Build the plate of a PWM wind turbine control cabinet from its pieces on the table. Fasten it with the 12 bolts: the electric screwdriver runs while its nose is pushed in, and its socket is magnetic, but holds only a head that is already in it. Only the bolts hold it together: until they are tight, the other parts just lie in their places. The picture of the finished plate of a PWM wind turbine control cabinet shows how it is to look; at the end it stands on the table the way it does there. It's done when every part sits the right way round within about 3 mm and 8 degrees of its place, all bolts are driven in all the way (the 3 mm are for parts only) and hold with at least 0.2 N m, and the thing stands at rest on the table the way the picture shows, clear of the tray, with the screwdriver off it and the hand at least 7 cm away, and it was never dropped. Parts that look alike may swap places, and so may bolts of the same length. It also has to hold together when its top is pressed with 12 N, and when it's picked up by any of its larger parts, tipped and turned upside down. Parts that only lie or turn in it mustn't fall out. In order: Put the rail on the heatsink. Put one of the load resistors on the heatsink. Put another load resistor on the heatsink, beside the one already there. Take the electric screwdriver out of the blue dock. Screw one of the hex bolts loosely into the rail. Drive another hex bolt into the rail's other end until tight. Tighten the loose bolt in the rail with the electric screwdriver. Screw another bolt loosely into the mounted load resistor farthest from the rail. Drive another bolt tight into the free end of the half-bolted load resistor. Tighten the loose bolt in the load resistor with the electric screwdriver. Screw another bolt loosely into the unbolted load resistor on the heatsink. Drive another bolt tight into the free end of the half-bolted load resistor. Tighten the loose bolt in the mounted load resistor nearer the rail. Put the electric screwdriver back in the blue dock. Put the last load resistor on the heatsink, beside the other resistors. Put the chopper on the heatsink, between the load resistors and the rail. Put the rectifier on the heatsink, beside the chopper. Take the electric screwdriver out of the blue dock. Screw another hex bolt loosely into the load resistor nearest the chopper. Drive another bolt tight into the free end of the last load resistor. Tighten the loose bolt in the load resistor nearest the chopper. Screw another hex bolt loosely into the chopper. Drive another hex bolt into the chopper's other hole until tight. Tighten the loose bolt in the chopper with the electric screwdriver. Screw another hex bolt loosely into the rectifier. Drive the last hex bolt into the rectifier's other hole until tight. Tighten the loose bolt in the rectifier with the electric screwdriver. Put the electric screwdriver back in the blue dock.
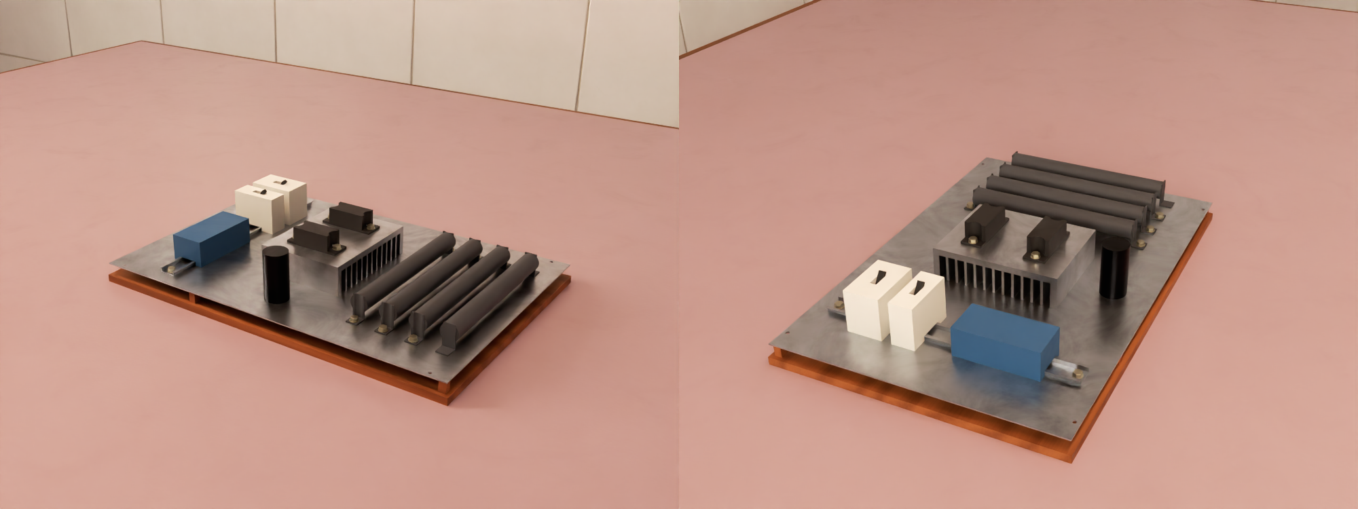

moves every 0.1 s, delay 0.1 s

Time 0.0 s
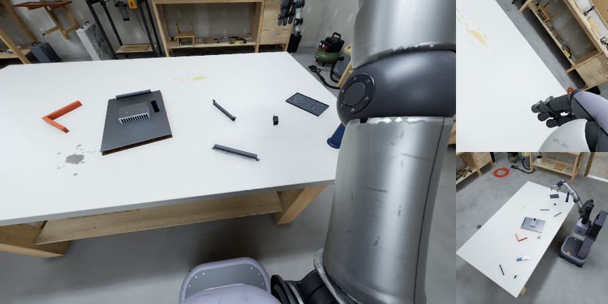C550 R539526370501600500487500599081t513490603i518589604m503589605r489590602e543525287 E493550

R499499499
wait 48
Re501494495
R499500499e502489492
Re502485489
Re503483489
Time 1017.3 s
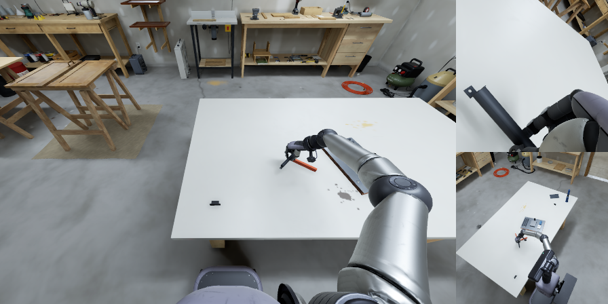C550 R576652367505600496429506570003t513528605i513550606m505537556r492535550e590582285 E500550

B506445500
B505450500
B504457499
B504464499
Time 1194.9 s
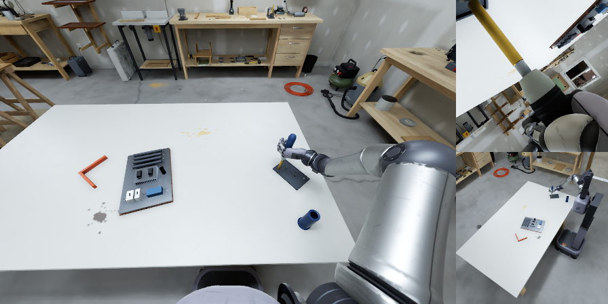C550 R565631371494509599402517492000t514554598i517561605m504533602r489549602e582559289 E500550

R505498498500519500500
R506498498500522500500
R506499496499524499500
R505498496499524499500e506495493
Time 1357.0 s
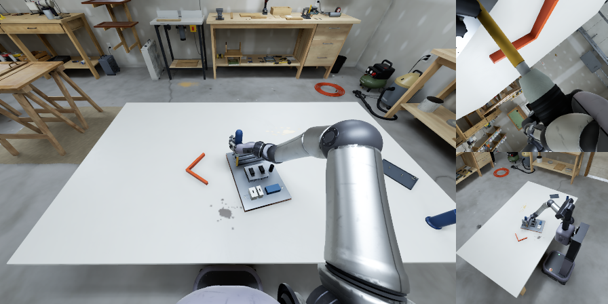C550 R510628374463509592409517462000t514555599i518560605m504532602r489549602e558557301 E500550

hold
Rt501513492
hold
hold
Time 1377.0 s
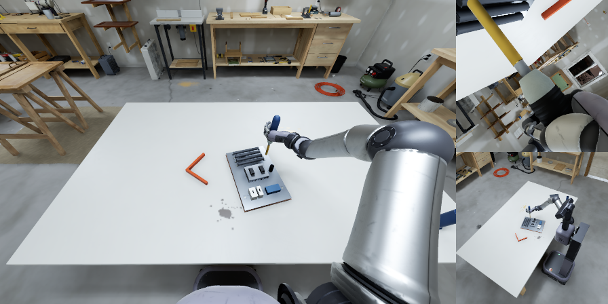C550 R550617383500508600401517499000t514555598i517560605m504532602r489549602e573551292 E500550

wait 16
Rt502513492
hold
hold
hold
hold
hold
hold
hold
hold
hold
hold
B500498500
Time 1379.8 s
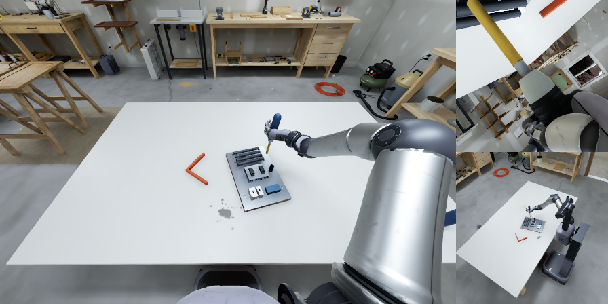C550 R550616383500508600401517499000t514555598i517560605m504532602r489549602e573550291 E500550

B500491500
B500482500
B500474500
B500466500
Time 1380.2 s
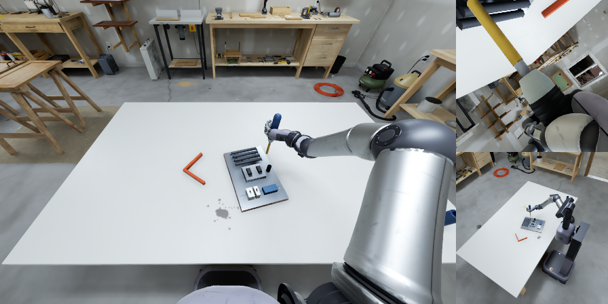C550 R551616383500508600401517499000t514555598i517560605m504532602r489549602e572550291 E500550

B500458500
B500451500
B500445501
B501440501
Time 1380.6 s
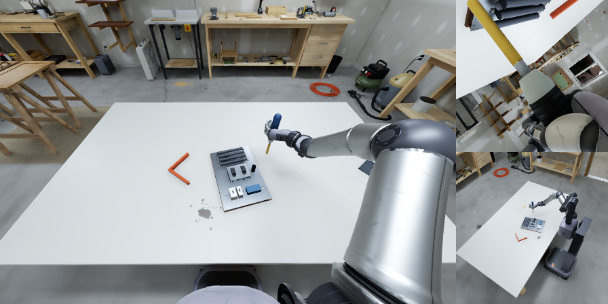C550 R551616383500508600401517499000t514555598i517560605m504532602r489549602e570550291 E500550

B501435500
B500432500
B500431500
B500430500
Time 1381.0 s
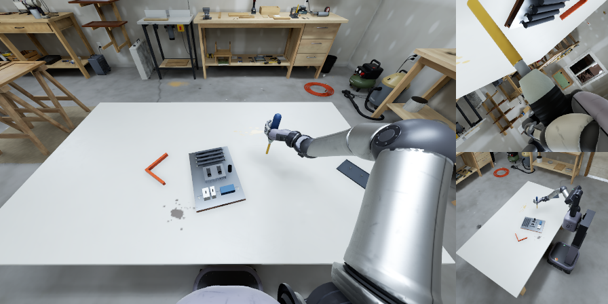C550 R550616383500508600401517499000t514555598i517560605m504532602r489549602e569550291 E500550

B500430501
B500432501
B501435500
B501438500
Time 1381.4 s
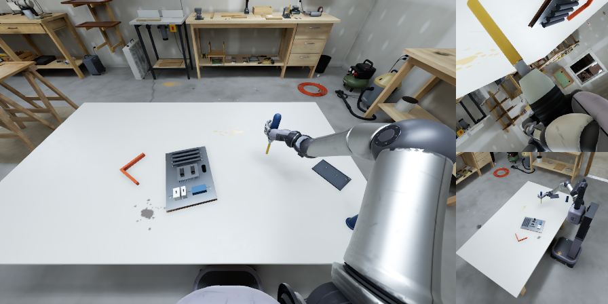C550 R550616383500508600401517499000t514555598i517560605m504532602r489549602e569550291 E500550

B500442500
B500448500
B500455500
R497498499 B500462500
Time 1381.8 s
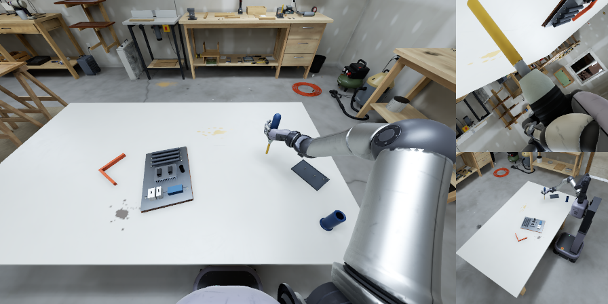C550 R550616383500508600401517499000t514555598i517560605m504532602r489549602e569550291 E500550

B500470501
B500478501
B500486500
hold
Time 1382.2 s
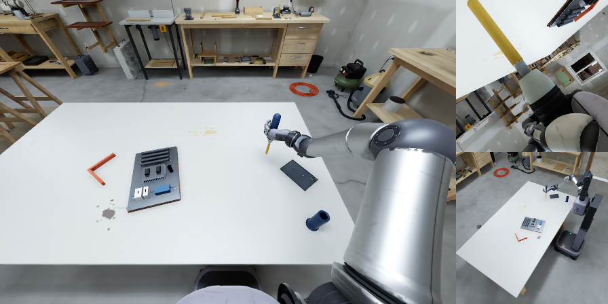C550 R550616383500508600401517499000t514555598i517560605m504532602r489549602e571550291 E500550

hold
hold
hold
hold
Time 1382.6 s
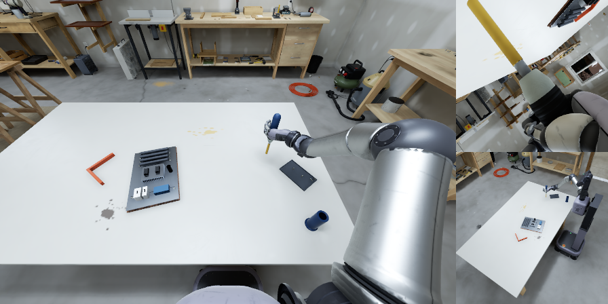C550 R550616383500508600401517499000t514555598i517560605m504532602r489549602e573550291 E500550

hold
hold
hold
hold
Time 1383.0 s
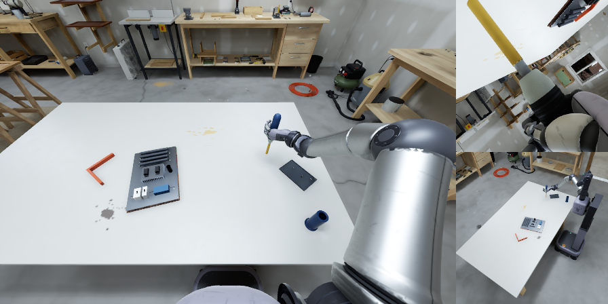C550 R550616383500508600401517499000t514555598i517560605m504532602r489549602e573550291 E500550

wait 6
Re512505495
Re525512490
Re534518485
Re536522483
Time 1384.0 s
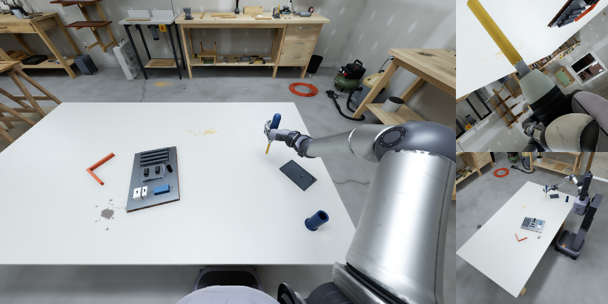C550 R550616383500508600401517499000t514555598i517560605m504532602r489549602e576551290 E500550

Re535525483
Re532527483
Re528528484
Rt501513492e523528486
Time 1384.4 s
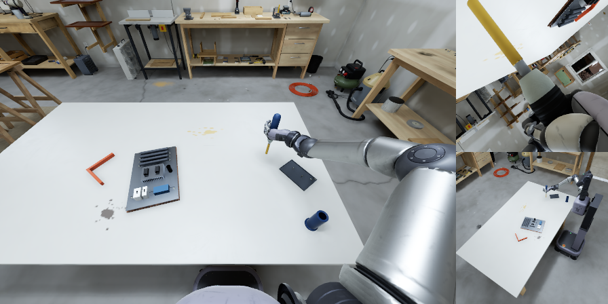C550 R550616383500508600401517499000t514555598i517560605m504532602r489549602e587559285 E500550

hold
hold
Rt502513492
hold
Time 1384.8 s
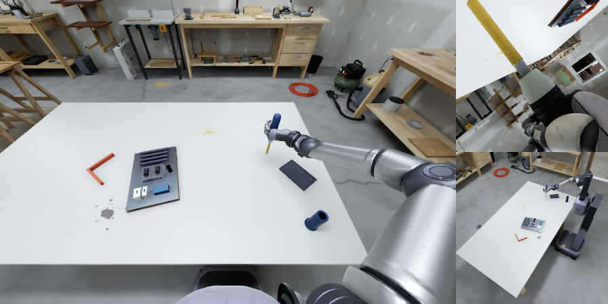C550 R550616383500508600401517499000t513555598i517560605m504532602r489549602e592565281 E500550

hold
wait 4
R499498498499501500500
R503499496499504500500
R506500493497507499500
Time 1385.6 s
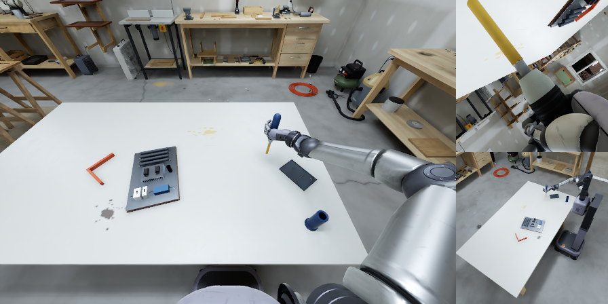C550 R550616383501508600401517500000t514555598i517560605m504532602r489549602e593565281 E500550

R511503488496512499500
R514504483494515499500
R516506480492518499500
R518506478491520498500
